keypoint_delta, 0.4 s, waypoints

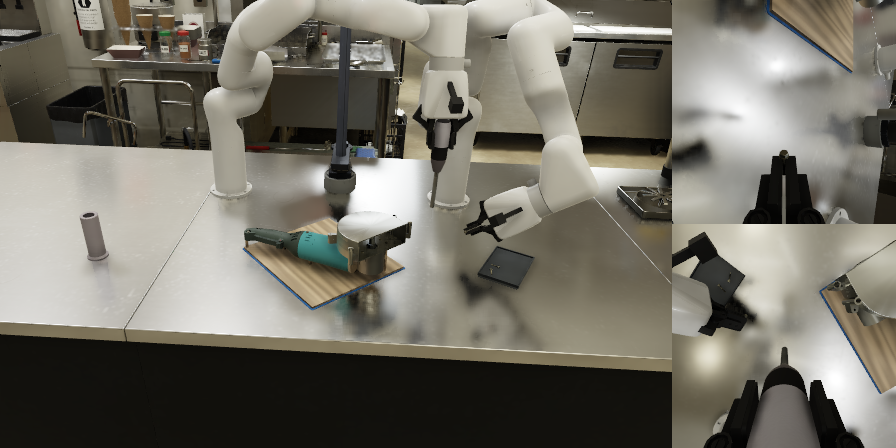R 252 387 1125, 2 98 -19, -100 0 -8, 38. L 354 598 1086, -74 61 28, -42 -75 51, 2. Camera 674, 1 48 88, 100 -3 0

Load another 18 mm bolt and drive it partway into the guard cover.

R500499500463500498538499503 L499513504487473504475466504
